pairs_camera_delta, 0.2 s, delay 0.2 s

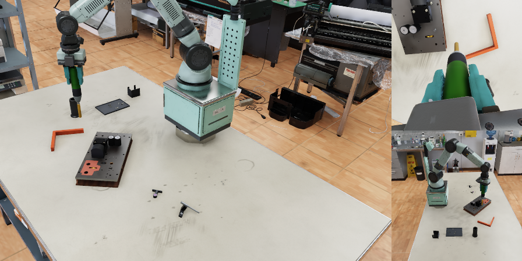R -468 -194 1404, -5 84 54, -100 -1 -9, 34. Camera 933, 5 -84 -54

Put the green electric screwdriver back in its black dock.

position x=-52 y=-51 z=+62 rotation rx=+0.5 ry=-2.7 rz=-1.9 grip=-34
